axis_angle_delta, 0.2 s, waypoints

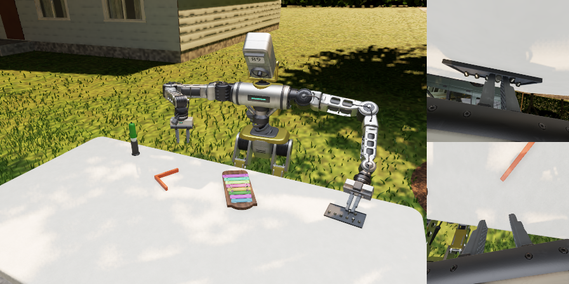R 349 -330 153, 0 0 -100, 31 -95 0, 40. L 468 491 18, 79 -24 -57, 29 96 0, 12. Base. Camera 1642 364 835, -84 -34 -43, -37 93 -2

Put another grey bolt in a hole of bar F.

right position: 0.0 0.1 0.0; rotation: -0.04 0.77 -0.64 0.5
left position: 0.0 -0.1 -0.1; rotation: 0.07 0.98 0.16 0.9; gripper: 0.9
base: 0.0 0.0 0.0
